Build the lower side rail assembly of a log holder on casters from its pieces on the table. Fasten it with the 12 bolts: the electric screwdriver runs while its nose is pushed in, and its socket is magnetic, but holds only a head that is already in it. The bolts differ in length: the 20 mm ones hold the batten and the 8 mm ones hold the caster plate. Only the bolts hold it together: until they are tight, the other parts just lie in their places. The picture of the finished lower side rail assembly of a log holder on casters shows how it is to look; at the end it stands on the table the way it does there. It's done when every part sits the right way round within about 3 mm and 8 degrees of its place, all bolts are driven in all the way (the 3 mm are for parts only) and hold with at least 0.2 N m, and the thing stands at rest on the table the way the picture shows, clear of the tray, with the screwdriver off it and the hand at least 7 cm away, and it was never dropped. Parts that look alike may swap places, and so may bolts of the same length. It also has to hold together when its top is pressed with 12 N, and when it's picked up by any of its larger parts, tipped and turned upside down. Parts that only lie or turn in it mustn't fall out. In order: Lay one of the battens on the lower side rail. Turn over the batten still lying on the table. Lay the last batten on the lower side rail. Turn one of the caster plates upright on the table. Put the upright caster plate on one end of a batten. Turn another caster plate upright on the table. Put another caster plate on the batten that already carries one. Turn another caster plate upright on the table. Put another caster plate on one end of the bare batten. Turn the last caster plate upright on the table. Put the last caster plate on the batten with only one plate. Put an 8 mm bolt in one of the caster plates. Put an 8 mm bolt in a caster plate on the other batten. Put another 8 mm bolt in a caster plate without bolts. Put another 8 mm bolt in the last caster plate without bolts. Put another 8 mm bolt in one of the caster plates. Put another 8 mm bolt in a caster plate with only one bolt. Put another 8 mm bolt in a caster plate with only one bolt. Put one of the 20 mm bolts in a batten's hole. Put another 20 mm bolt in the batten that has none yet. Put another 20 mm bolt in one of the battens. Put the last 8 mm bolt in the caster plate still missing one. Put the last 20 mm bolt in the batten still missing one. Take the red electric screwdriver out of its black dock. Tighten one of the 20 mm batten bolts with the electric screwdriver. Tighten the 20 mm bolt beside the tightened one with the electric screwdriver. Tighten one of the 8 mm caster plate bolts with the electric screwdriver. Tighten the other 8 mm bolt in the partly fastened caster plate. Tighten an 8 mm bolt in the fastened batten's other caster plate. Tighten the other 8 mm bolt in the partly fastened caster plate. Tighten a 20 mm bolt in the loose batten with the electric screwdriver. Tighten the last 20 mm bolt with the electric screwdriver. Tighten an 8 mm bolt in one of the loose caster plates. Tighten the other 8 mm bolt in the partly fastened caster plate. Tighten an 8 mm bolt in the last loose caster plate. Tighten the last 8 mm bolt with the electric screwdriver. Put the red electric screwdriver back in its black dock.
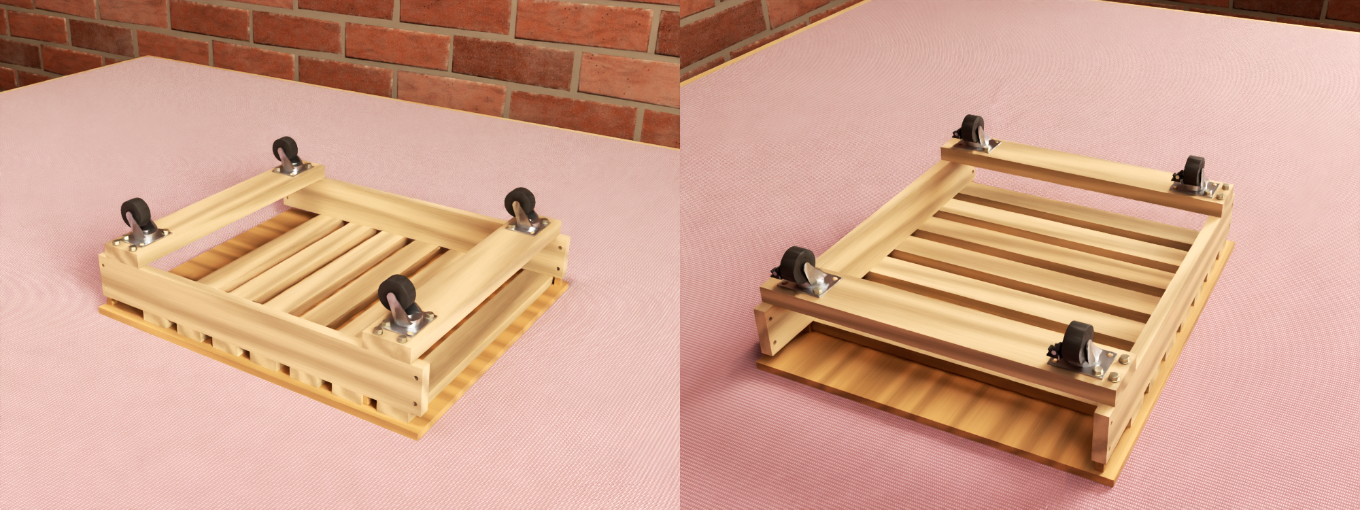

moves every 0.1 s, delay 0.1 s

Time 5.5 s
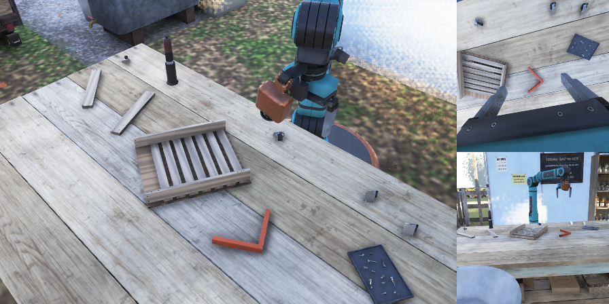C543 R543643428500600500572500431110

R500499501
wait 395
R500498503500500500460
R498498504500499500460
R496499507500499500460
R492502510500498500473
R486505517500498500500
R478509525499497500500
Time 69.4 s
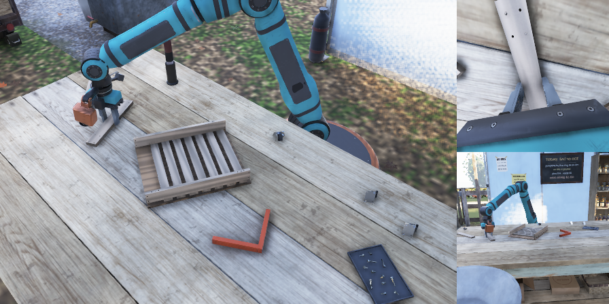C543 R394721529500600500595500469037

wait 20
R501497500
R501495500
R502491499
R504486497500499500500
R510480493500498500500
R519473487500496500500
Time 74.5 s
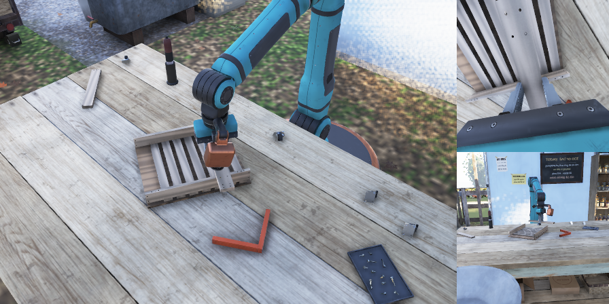C543 R493696455500600500596500527037

R506500496
R503501498500497500500
R501501500500499500500
hold
R501499501
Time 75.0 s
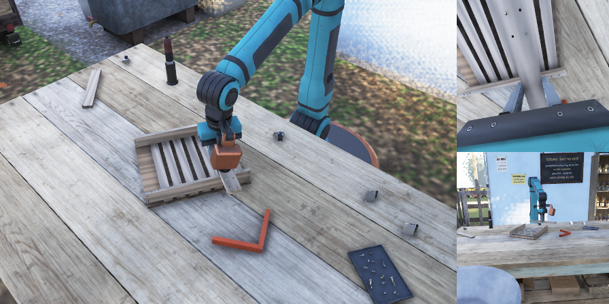C543 R494697454500600500595500530037

hold
hold
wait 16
R502500510
R504503525
R508506546
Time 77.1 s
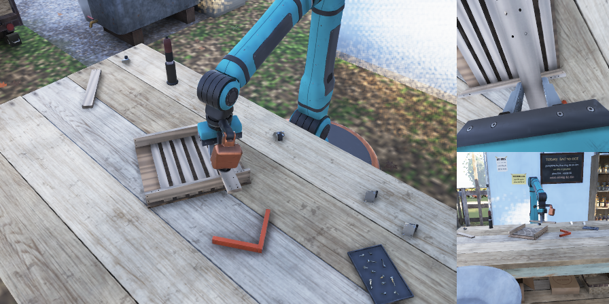C543 R495697457500600500595500530037

R510509565
R511511568
R509512559
R506512538
R503510519
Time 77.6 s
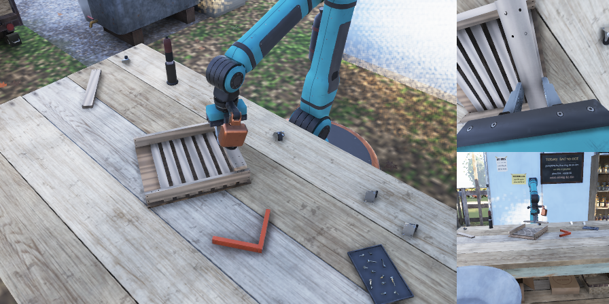C543 R499703483500600499595500530037

R501507506
R501505501
R501504500
R501503501
R500502501
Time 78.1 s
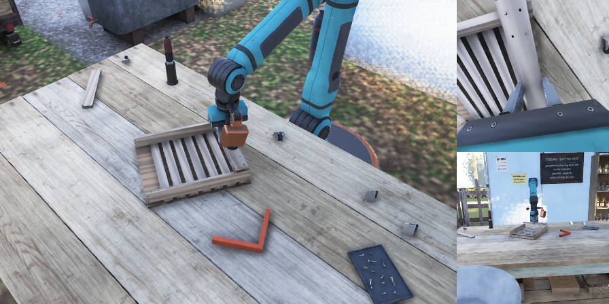C543 R500706484500600500595500530037

R500502501
hold
R500501500
hold
hold
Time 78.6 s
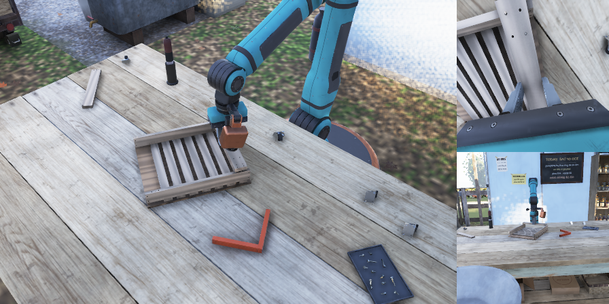C543 R499707484500600500595500530037

R501500501
hold
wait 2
R501500500
hold
hold
